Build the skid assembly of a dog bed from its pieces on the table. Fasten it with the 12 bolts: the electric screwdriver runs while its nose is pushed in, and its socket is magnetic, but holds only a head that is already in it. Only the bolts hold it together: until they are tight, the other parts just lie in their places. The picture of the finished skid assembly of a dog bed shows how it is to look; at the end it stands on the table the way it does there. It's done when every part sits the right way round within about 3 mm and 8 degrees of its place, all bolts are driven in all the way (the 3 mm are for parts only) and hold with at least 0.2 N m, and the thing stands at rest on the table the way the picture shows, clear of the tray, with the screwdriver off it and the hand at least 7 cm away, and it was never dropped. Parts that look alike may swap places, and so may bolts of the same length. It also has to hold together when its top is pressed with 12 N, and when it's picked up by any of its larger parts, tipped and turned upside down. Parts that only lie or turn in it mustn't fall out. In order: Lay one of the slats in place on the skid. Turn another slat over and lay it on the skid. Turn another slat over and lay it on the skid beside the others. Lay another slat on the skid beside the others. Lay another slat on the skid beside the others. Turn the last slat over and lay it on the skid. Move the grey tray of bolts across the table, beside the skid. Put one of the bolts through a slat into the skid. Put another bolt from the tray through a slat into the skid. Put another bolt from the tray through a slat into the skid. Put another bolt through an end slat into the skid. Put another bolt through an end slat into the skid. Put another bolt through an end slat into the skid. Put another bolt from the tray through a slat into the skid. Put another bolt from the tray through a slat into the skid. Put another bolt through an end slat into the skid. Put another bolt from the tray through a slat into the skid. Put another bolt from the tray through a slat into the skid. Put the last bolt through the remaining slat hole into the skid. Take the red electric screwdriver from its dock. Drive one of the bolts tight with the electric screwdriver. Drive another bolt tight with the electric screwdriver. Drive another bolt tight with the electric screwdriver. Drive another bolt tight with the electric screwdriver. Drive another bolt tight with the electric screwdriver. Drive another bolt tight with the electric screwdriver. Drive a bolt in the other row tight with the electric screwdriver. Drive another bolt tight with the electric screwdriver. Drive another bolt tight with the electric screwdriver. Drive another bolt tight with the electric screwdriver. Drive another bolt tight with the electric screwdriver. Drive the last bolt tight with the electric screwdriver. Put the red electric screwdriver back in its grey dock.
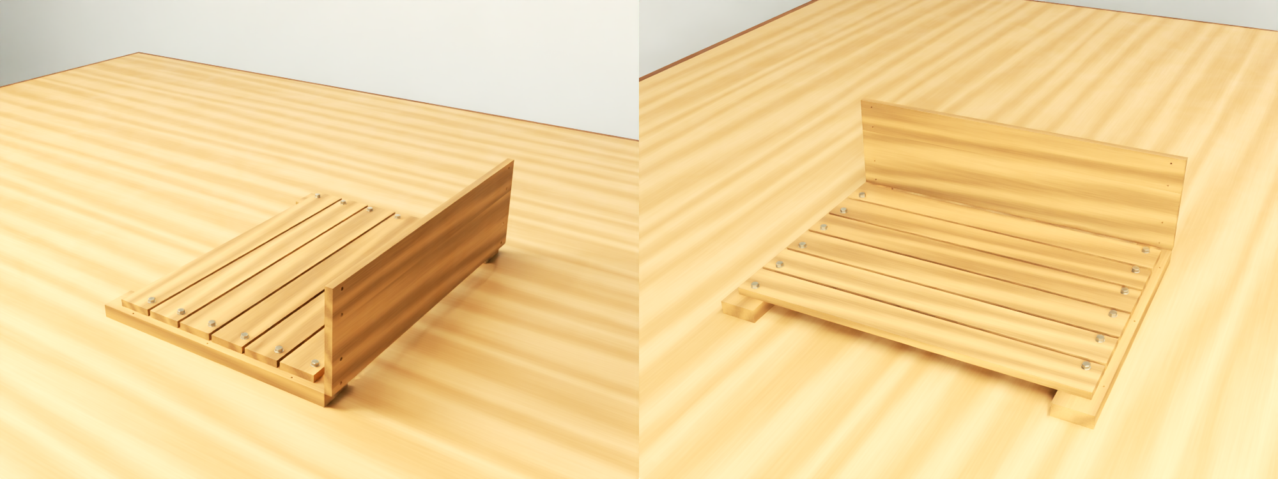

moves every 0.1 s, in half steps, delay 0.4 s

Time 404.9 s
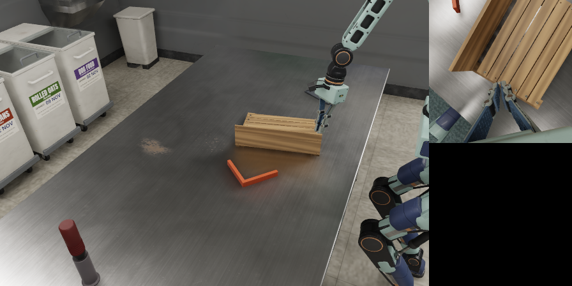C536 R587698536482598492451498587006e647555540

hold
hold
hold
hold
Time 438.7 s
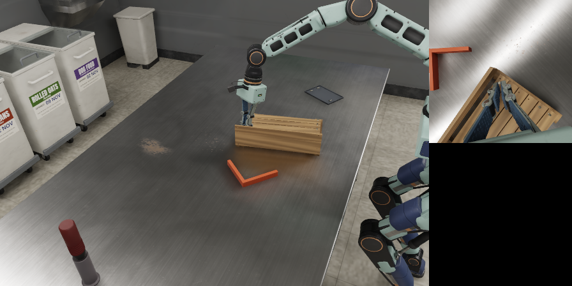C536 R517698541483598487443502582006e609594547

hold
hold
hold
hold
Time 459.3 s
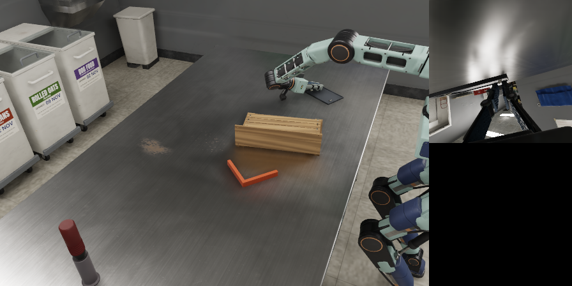C536 R606707635579539547449500586011e605628556

hold
R500502500498500499500
hold
hold
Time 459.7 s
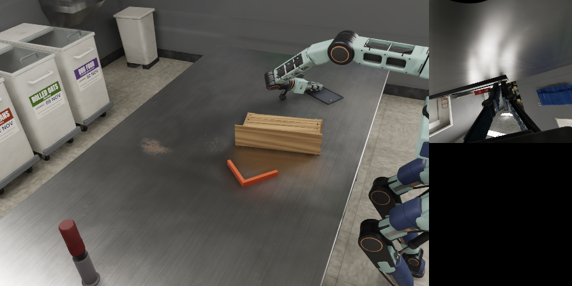C536 R606707635580539546450499587006e605629556

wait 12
R500500500
R500490500
R497478495499500502500
R479474480495502509500
R455476464490504518500
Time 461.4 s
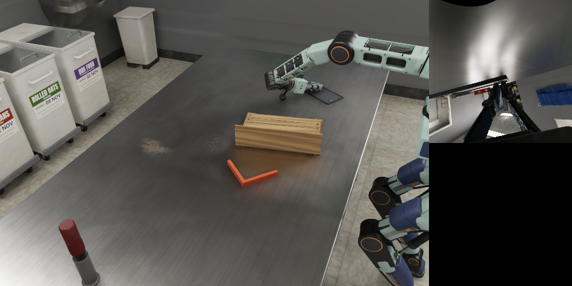C536 R606707635580539546450500587006e605629557

R440482452487506525500
R432484444485506531500
R430486439483506532500
R425486435483506532500
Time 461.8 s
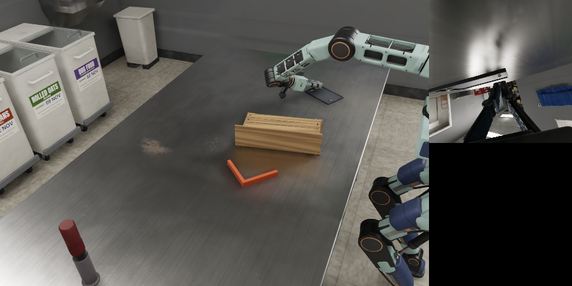C536 R605704633579542545450500587006e605624556

R424488432482508534500
R424486432484508535500
R423488434484508535500
R423490434484506535500
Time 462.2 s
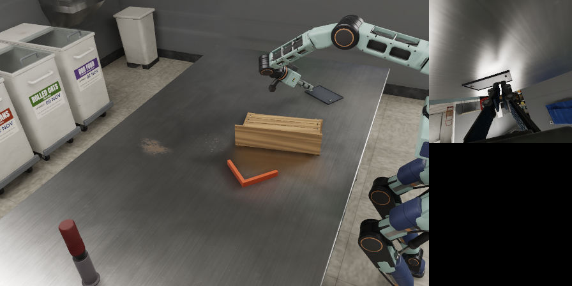C536 R589700620567565536454499589006e606611553

R423492434484506535500
R423492434485508537500
R422494438486508535500
R422494438486508535500
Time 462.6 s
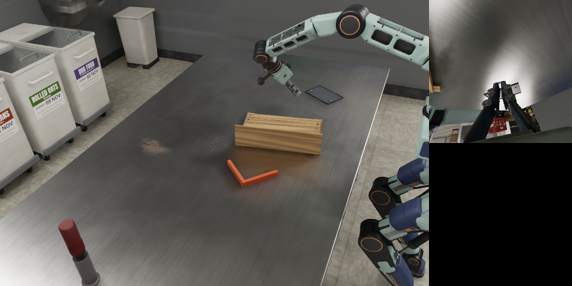C536 R572697605550583524459498591006e608602551

R422496438488506536500
R422498436487506538500
R424502432487508538500
R427504435490508537500e516474503
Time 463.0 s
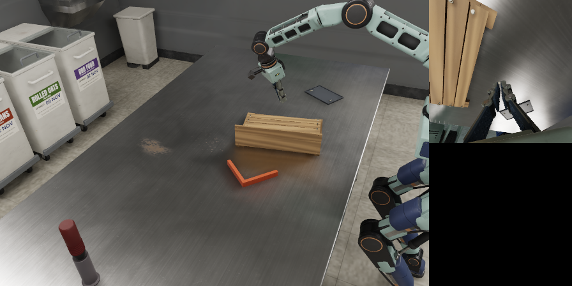C536 R555696591528595513464498593006e611595550

R430506439490506535500
R432508446491506533500
R445514456491504527500
R458516467494504519500
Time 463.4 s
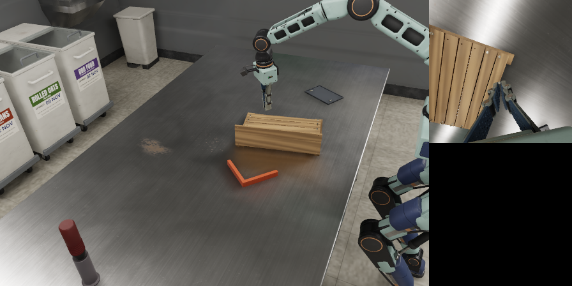C536 R541695579505600504469497595006e613590549

R478520484498502512500
R494520494
R502514501
hold
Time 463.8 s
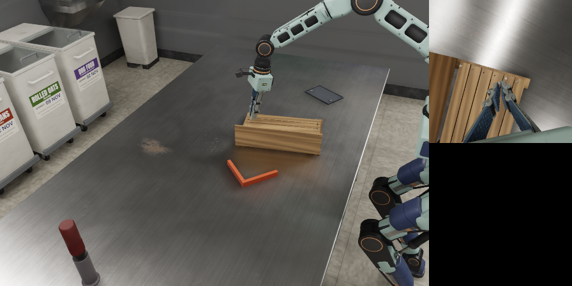C536 R526697567482598498474497597006e614587549

hold
hold
hold
hold
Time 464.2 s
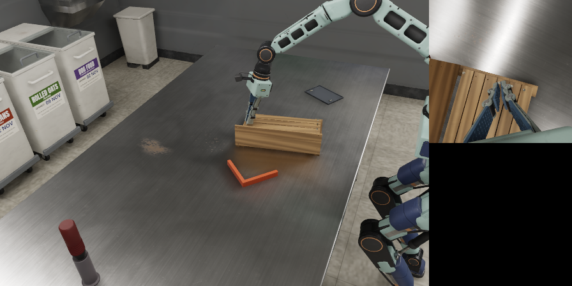C536 R524700564477597498475497597006e614588549

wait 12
R501502498498500499500
R501504498495500496500
R500504500493500496500
R500504500495500496500
R500504500
R501504498499500496500
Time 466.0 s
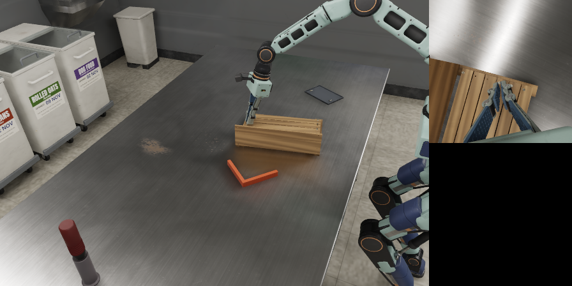C536 R524701564478597497475498597006e614590550

R500502500501500496500
R498502499507500498500
R500502500508500503500
R500502500504500506500
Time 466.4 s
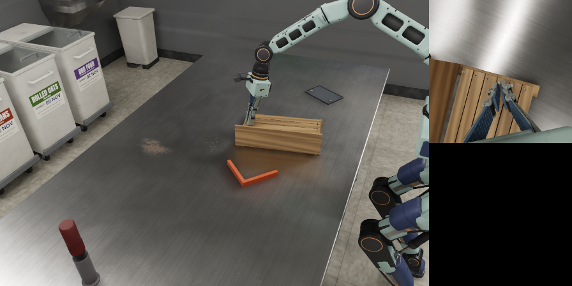C536 R524702564480598494475501597006e613592551

R499502502499500508500
R499502502495500509500
R497502501494500506500
R498502499491500501500
